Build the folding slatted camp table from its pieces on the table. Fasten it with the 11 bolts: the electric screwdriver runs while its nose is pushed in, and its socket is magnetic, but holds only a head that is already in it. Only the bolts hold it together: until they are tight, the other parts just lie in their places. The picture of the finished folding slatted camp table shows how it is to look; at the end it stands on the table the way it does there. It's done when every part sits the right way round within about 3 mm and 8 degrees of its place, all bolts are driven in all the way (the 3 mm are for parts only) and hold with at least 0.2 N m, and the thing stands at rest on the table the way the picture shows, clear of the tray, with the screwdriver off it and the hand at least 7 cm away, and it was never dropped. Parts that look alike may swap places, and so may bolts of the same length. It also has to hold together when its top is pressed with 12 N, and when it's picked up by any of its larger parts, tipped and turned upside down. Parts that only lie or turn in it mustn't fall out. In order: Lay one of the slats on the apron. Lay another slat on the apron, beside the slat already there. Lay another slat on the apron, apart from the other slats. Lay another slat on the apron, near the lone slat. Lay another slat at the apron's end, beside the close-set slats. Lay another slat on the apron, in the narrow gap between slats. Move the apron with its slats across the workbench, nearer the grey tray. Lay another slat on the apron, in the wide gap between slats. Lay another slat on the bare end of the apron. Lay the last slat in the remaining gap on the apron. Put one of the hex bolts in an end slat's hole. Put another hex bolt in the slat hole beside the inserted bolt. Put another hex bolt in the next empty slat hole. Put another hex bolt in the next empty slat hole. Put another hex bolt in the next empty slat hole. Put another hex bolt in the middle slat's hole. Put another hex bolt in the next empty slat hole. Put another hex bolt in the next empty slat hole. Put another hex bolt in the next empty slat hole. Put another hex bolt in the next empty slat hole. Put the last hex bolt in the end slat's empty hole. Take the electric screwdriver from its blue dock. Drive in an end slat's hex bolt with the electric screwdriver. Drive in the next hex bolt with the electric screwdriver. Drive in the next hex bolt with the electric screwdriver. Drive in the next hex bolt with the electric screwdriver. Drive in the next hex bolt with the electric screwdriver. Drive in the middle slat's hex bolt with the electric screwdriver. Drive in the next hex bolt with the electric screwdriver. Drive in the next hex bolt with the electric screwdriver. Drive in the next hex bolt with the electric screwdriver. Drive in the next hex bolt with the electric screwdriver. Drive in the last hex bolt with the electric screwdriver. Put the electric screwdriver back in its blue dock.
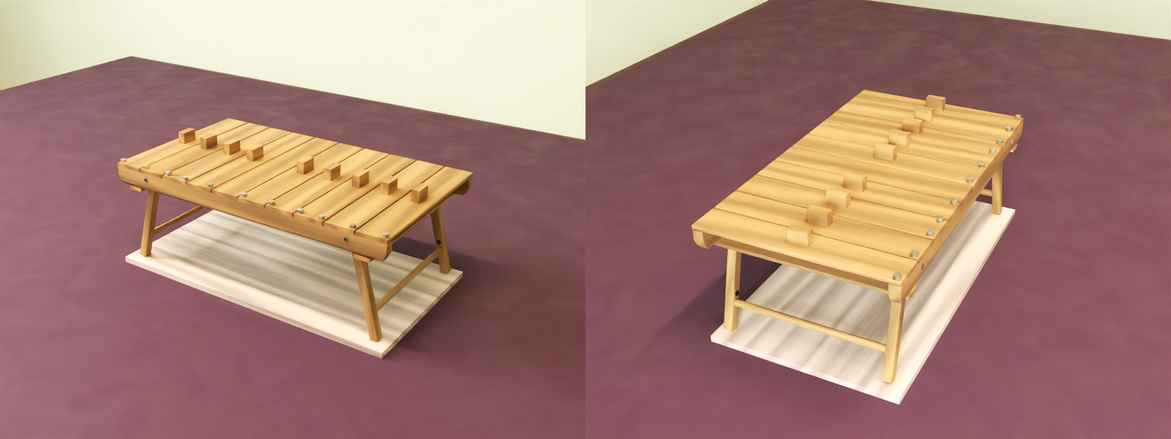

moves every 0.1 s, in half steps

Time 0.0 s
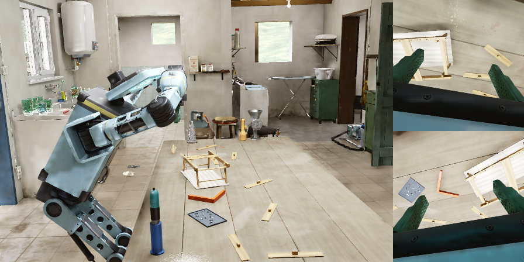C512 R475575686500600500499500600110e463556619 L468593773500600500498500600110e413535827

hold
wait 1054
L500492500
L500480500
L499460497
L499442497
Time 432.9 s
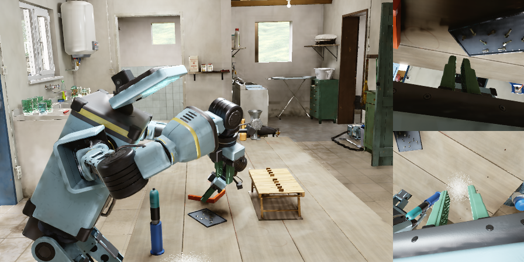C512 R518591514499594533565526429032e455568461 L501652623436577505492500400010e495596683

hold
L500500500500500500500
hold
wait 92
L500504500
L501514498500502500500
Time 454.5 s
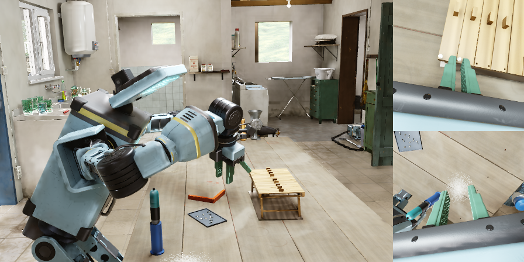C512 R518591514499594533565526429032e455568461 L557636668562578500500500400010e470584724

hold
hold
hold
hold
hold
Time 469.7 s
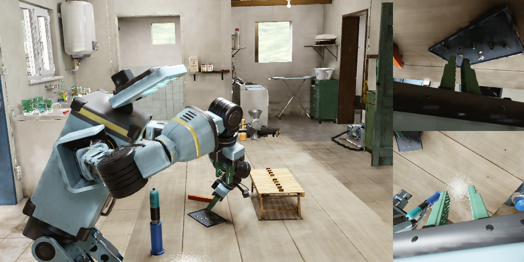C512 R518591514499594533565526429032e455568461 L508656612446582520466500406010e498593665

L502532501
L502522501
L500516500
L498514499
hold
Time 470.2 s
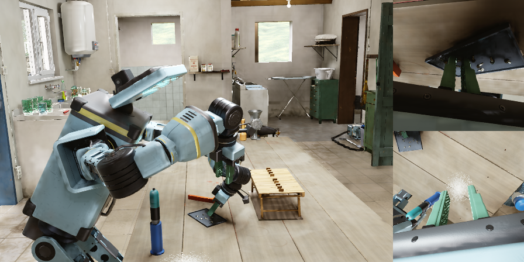C512 R518591514499594533565526429032e455568461 L508663612446582520466500406010e498596664

L500502500
L500502500500500500490
hold
hold
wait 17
L502496501
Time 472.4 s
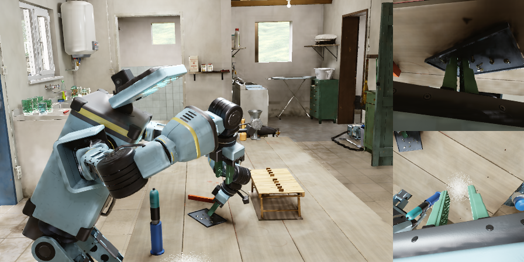C512 R518591514499594533565526429032e455568461 L508663612446582519466500406006e497596664

L502484501
L505466504499500497500
L510444511500498491500
L520430523500496482500
L534424536499496470500
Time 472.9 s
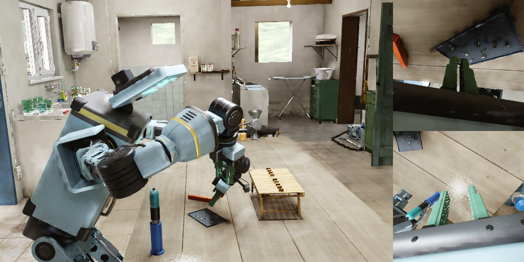C512 R518591514499594533565526429032e455568461 L510651615452586519468502405006e498589670

L544422546498494463500
L545424549499492462500
L548426552498492459500e480434568
L553432556496492454500
L559444562495492451500
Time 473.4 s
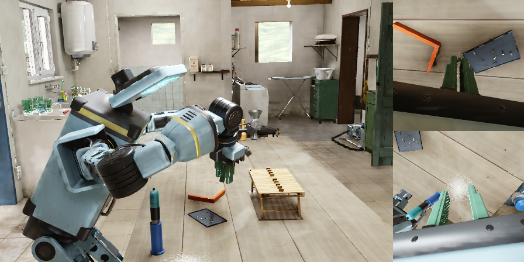C512 R518591514499594533565526429032e455567461 L522632627484598514476510404006e494571689

L564462566493490446500
L567478568490488442500
L569490569488488441500
L569496569488490441500
L566496570488490441500
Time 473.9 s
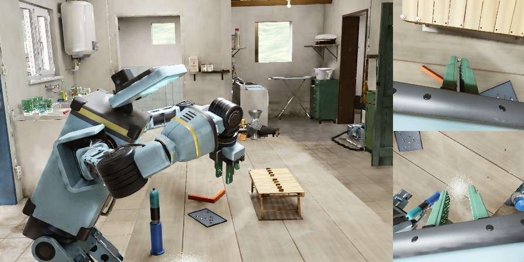C512 R518591514499594533565526429032e455567461 L541625645535593506492509401006e482570711

L560500564488492447500
L545512550489494459500e459526544
L528526534492496474500
L515532519496498485500
L508536511497500492500
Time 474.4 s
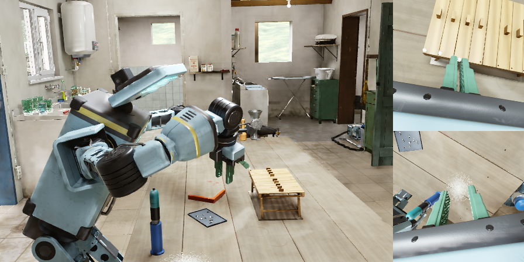C512 R518591514499594533565526429032e455567461 L554629659568573501500501400006e473577721

L503532504
L499524502
L500510500
hold
hold
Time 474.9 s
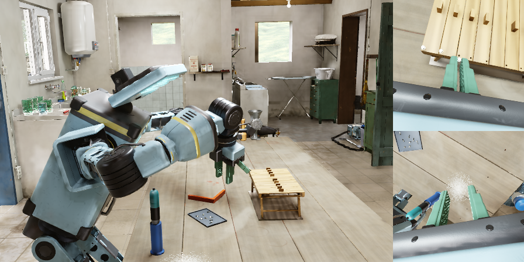C512 R518591514499594533565526429032e455567461 L554633660569573500500500400006e473580722

L500500500501498498500
hold
L498502499500500500500
hold
L500500500
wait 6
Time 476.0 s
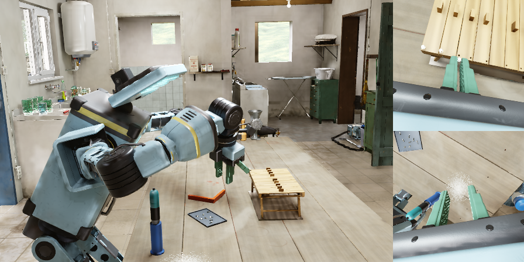C512 R518591514499594533565526429032e455567461 L554634660569572500500500400006e473580722

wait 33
L502500501
L506500501
L512502499
L514502498
L513502500
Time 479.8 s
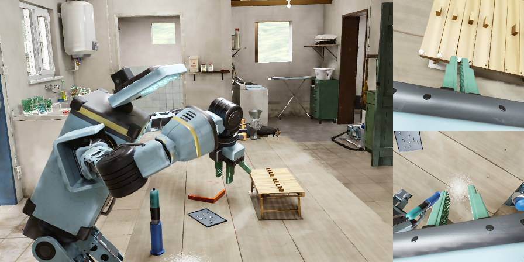C512 R518591514499594533565526429032e455567461 L557634660569572500500500400006e474580721

L509502500
L503504499
L500504500
hold
L499504502
L499506502
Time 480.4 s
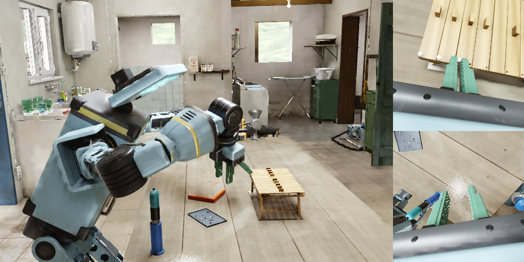C512 R518591514499594533565526429032e455567461 L558634659570572500500500400006e474581720

hold
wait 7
L499504502
L499502502
L498502504
L499502502
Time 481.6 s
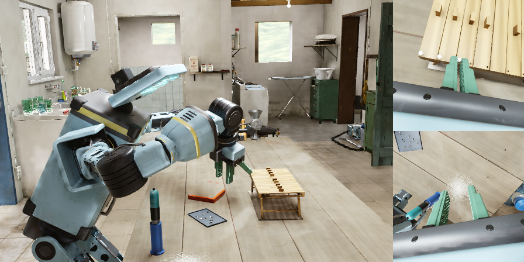C512 R518591514499594533565526429032e455567461 L557635660569572500500500400006e474581720

L500502500
L500504500
hold
hold
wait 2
L500500500500500500514
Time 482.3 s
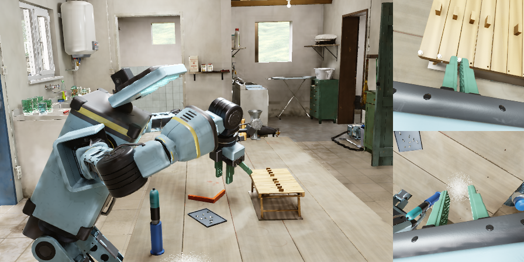C512 R518591514499594533565526429032e455567461 L557635660569572500500500400006e474581720

L500500500500500500504
hold
hold
hold
hold
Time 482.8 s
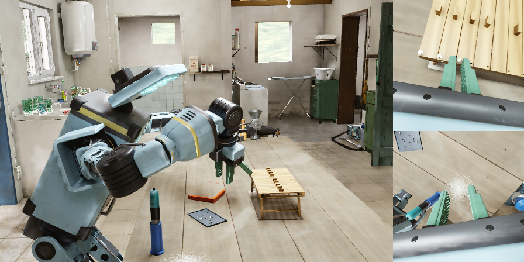C512 R518591514499594533565526429032e455567461 L557635660569572500500500400010e474581720

hold
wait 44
L500490500
L500476500
L496454498502500501500
L492436494503502504500e503462499
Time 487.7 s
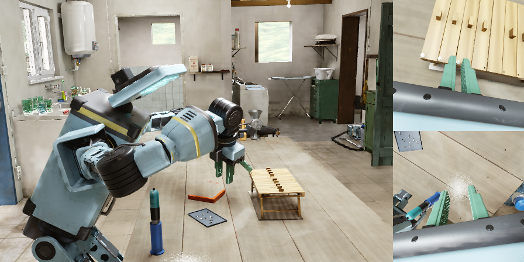C512 R518591514499594533565526429032e455567461 L557630660569572501500501400010e474579721

Re500500500 L468450474510506520500
L435480446523512540500e538458458
L418498430528516549500
L410516428529518556500
L413512427524520556500
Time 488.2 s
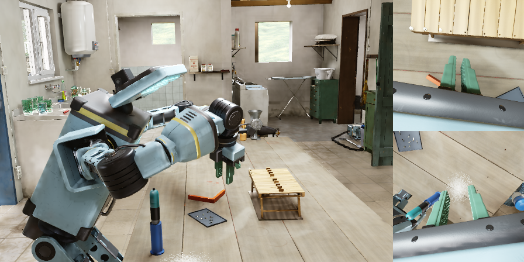C512 R518591514499594533565526429032e455568461 L540624646541591510485518403010e483569709

L413518427522520555500
L416530431520518554500e547498416
L419544434517518553500
L421552438513518551500
L424556441511518547500
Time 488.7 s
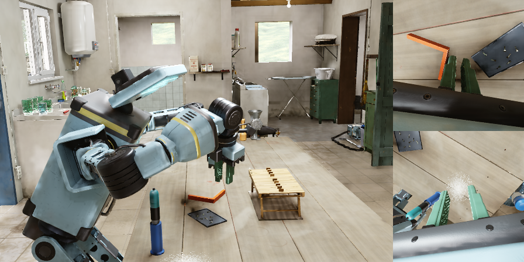C512 R518591514499594533565526429032e455568461 L517634628496597524458520412010e495571687

L429560444509516546500
L432562443509514546500
L437558447506514543500e511552426
L443550453503512539500e507534430
L457538464501508530500
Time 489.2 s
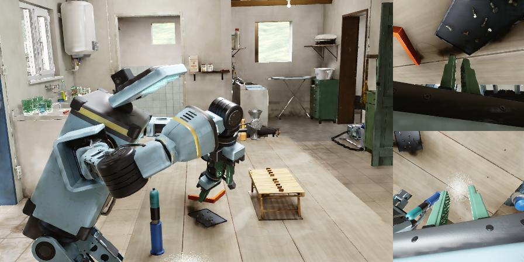C512 R518591514499594533565526429032e455567461 L498649613461586534440505420010e499584666

L474522476500506518500e500516467
L488510488500502509500
hold
hold
L500500500
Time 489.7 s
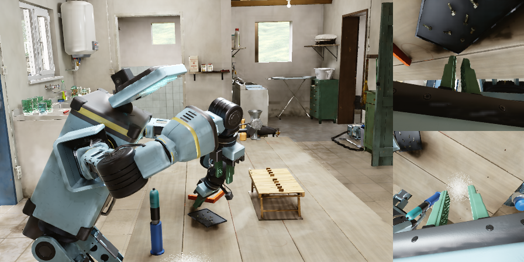C512 R518591514499594533565526429032e455567461 L495652610455582536438500421010e499586661

hold
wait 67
L500506500
L500518500
L500528500
L498534499
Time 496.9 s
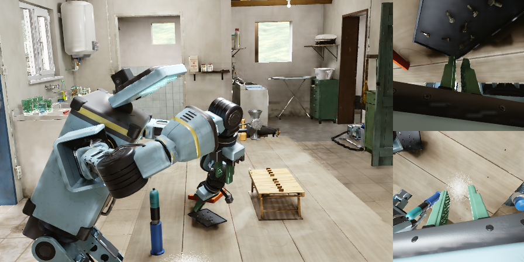C512 R518591514499594533565526429032e455567461 L495657610455582536438500421010e499588661

L498530499500498500500
L500522500
L502516501
L500514500
hold
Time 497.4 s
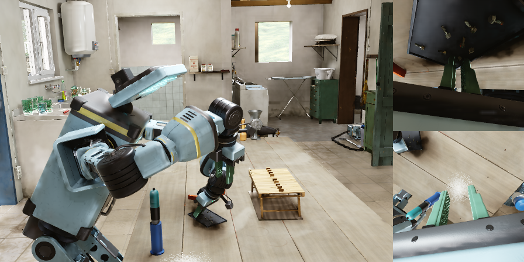C512 R518591514499594533565526429032e455567461 L495662610454582535439500421010e498592660

L500502500
L501500498500500500490
hold
L500500500
hold
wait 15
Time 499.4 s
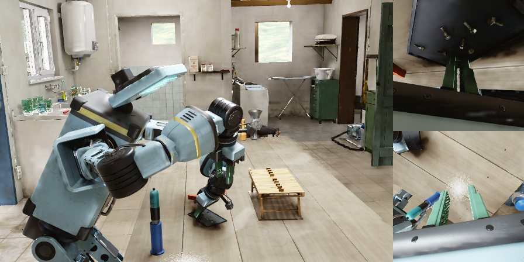C512 R518591514499594533565526429032e455567461 L495662610454582535439500421006e498592660

L500494500
L502482501
L508466506498498495500
L517448515500496487500
L532440526498494477500
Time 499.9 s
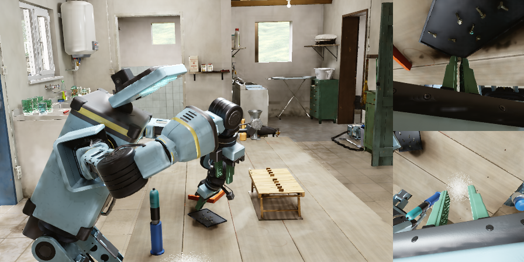C512 R518591514499594533565526429032e455568461 L498653612460585534441504420006e499587663

L552438540495490464500
L566438552495486455500
L571438554494484453500
L571436554492484452500
L568436553489484453500
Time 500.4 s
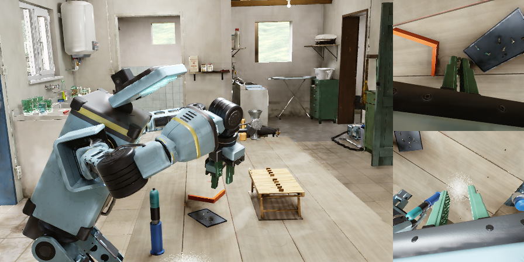C512 R518591514499594533565526429032e455568461 L516636626496597524458520411006e496570683

L569440555488482452500
L574448558486482451500e463464573
L580460559483480447500
L580474561480480446500
L581486563475482446500
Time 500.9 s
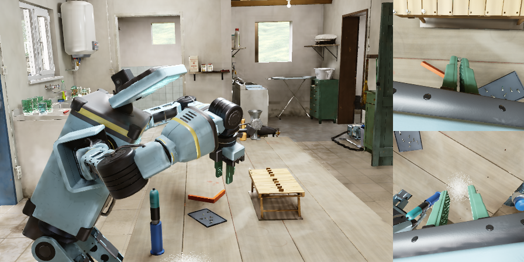C512 R518591514499594533565526429032e455568461 L538625642540591510486517403006e486563704

L581494566474482448500
L572502557476486453500
L553512541482490464500e470530539
L534522525487494476500
L519530511494496486500
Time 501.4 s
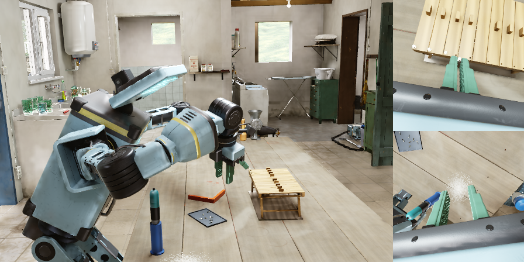C512 R518591514499594533565526429032e455568461 L553627654567574501499502400006e477571717

L511534505496498494500
L505532503
L502522501
L500512500501500498500
hold
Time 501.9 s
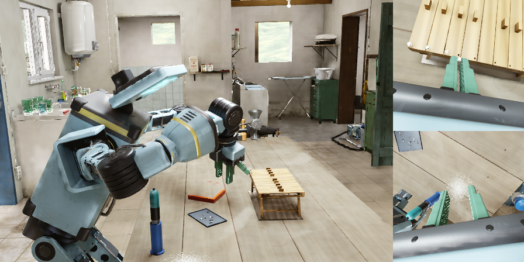C512 R518591514499594533565526429032e455568461 L554633654569572500500501400006e477576718

hold
hold
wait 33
L506500501
L513502502498500499500
L513504500
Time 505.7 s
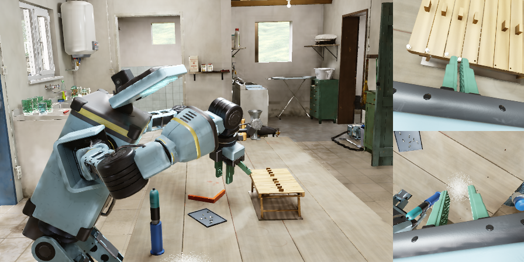C512 R518591514499594533565526429032e455568461 L556634654569572500500500400006e477576717

L513504500
L509504500
L503504499
L500504500
L502504501
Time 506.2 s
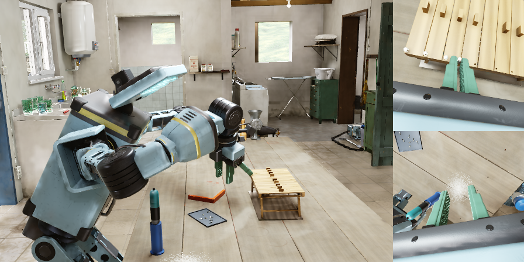C512 R518591514499594533565526429032e455568461 L557635654569572500500500400006e478577717

hold
L500502500
L500502500
hold
hold
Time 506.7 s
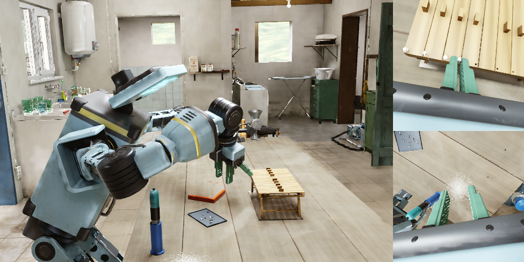C512 R518591514499594533565526429032e455568461 L557635654569572500500500400006e478577717

hold
hold
hold
hold
L500500500499500502515
L500500500499500502504
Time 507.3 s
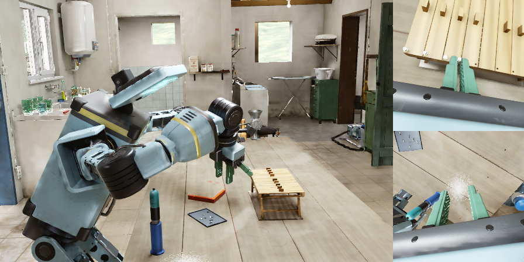C512 R518591514499594533565526429032e455568461 L557635654569572500500500400007e478577717

hold
hold
hold
hold
hold
